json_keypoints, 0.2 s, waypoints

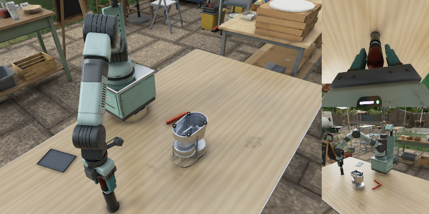R 377 -437 156, 0 0 -100, 98 17 0, 54. Camera 862 -647 848, -54 57 -62, 75 66 -5
{"arm": {"points": [377.7, -437.1, 275.5, 340.9, -443.5, 155.6, 413.9, -430.7, 155.4]}}

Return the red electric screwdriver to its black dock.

{"arm": {"points": [377.7, -437.1, 279.0, 340.9, -443.5, 159.1, 413.9, -430.7, 158.9]}}
